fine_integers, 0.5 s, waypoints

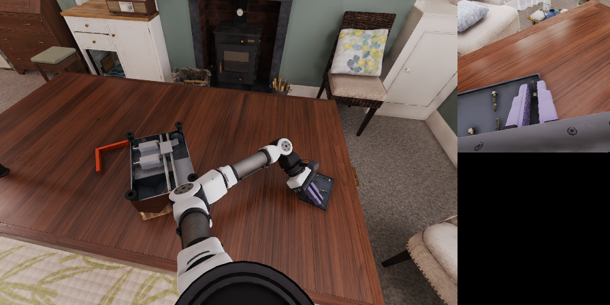R 675 -221 20, -43 -70 -57, -89 44 14, 12. Base. Head 11 48. Camera 247 15 683, 66 13 -74, 19 -98 0
67475,-22086,1997,12371,-18429,4745,1229,0,0,0,1889,8388

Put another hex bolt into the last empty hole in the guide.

67557,-21976,2384,12378,-18423,4755,29,-2,-7,0,1881,8388
